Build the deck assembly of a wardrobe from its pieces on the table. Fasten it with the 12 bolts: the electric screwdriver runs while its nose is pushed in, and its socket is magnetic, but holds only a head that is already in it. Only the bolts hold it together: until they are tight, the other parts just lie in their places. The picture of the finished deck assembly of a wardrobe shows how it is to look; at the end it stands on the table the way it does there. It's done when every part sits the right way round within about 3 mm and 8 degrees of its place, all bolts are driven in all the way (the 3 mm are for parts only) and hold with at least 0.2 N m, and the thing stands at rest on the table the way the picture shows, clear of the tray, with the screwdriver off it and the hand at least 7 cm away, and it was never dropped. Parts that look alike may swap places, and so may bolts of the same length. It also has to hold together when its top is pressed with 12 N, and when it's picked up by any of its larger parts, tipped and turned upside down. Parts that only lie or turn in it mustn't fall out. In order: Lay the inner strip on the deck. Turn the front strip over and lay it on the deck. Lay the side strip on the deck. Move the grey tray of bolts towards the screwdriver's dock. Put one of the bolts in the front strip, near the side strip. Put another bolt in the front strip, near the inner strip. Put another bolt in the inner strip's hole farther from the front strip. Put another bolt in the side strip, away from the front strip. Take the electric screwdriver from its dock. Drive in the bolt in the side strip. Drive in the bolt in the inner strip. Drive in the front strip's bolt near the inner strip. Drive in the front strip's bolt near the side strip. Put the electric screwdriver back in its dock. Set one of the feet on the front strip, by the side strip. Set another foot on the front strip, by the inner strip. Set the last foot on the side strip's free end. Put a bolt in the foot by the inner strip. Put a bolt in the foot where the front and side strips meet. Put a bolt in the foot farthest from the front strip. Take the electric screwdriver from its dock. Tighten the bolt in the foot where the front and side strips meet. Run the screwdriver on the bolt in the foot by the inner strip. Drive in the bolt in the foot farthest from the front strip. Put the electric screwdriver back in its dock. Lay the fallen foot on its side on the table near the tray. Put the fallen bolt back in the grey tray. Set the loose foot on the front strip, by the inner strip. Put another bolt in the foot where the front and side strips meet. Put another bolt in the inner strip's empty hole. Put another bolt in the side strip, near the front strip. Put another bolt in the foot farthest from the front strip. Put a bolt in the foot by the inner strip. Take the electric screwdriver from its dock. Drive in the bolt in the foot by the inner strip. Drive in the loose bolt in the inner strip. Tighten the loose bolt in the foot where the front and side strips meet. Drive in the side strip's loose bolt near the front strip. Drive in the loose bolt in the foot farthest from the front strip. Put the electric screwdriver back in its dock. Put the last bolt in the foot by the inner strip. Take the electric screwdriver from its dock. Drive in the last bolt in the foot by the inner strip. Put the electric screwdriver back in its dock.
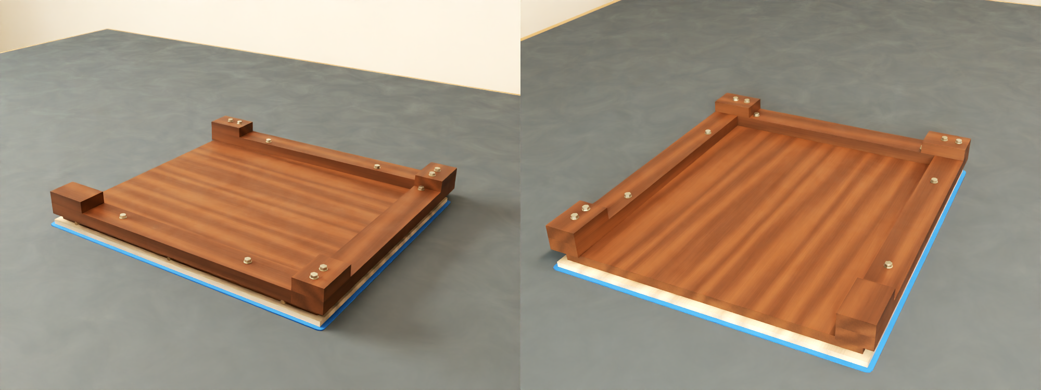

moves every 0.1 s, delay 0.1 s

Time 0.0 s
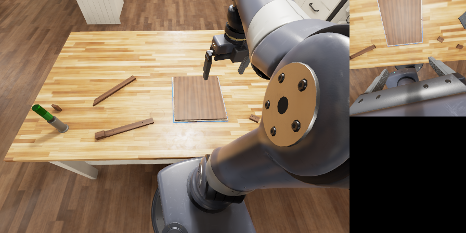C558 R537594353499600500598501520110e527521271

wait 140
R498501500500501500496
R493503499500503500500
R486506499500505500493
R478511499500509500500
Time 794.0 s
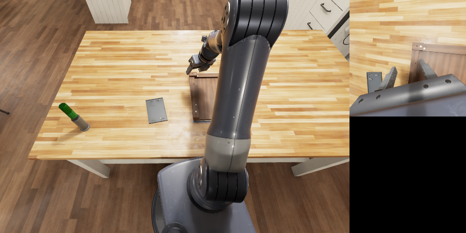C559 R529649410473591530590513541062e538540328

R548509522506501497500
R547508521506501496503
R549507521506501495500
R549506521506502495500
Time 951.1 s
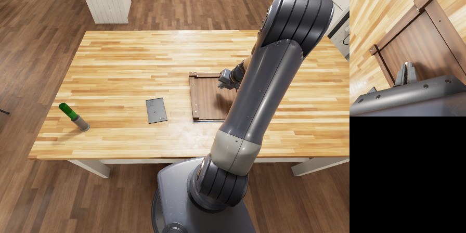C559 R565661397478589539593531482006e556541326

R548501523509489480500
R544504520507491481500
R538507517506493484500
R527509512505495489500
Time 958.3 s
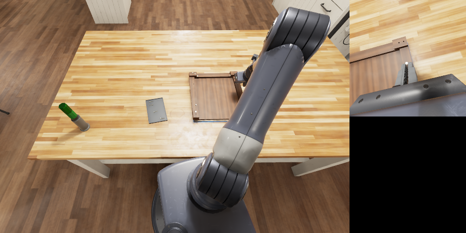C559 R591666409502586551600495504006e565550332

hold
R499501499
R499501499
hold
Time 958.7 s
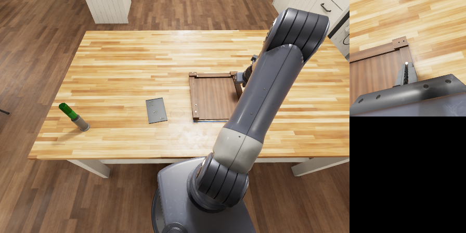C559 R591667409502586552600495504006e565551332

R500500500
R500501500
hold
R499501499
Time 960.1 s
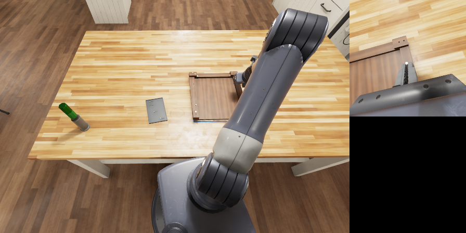C559 R591668409502586552600495504006e565551332

hold
R500499499
R500500499
R499501499
hold
R500501499
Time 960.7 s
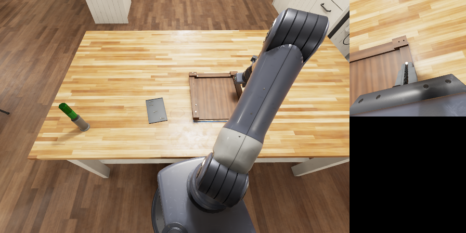C559 R591668409502586552600495504006e565551332

hold
hold
hold
hold
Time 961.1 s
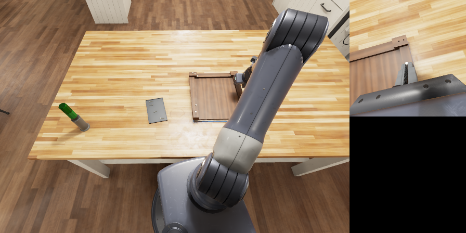C559 R591668409502586552600495504006e565551333

hold
hold
hold
R500500500
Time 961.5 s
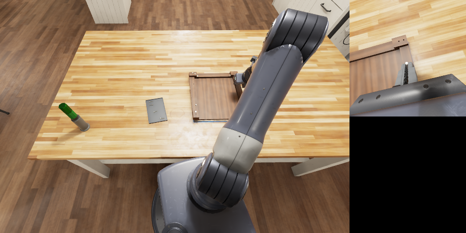C559 R591668409502586552600495504006e565551333

R500502500
hold
R499501499
hold
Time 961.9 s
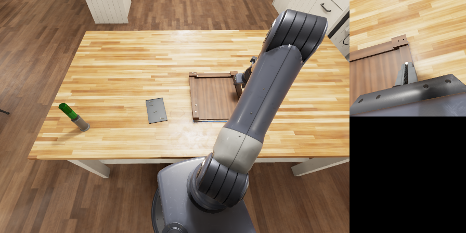C559 R591669409502586552600495504006e566552333

R500500499500500500514
R500499499500500500505
hold
hold
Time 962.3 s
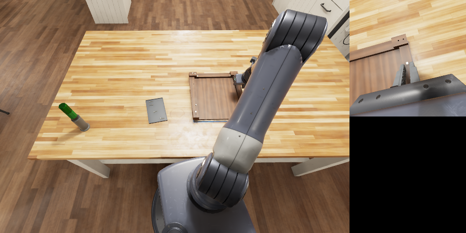C559 R591669409502586552600495504012e566552333

hold
hold
hold
hold
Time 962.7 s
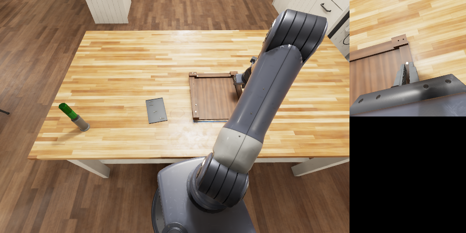C559 R591669409502586552600495504011e566552333

hold
hold
hold
hold
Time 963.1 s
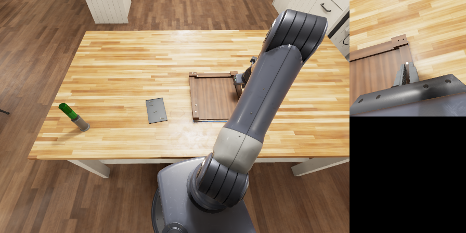C559 R591669409502586552600495504011e566552333

hold
hold
hold
hold
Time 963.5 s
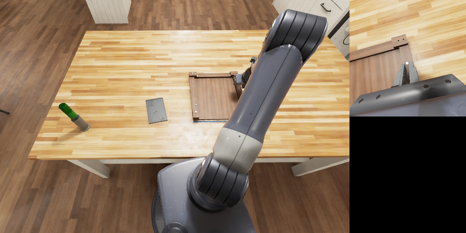C559 R591669409502586552600495504011e566552333

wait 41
R500497500
R499494499
R494490498499497500500
R487488497498494500500
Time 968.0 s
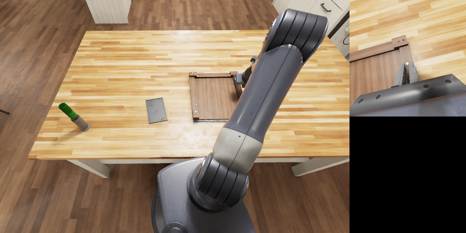C559 R591668409502586552600495504011e565551332

R477488495496489500500
R467489492493484500500
R458491488491479500500
R452493485490476499500
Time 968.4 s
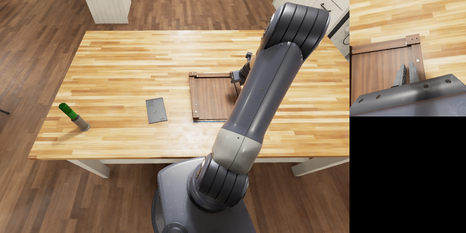C559 R581663407495589546598496520011e561547330

R450496485489476498500
R450497486488476497500
R450498486487476496500
R450500486488477495500
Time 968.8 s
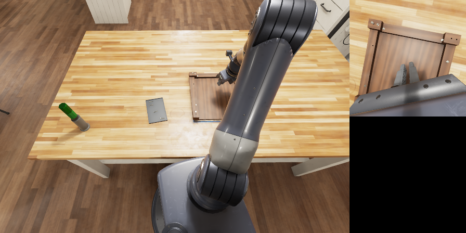C559 R557661400484596524582499558011e549543330

R450501486488478493500
R452501487489479492500
R453500487489479491500
R454498486490480490500
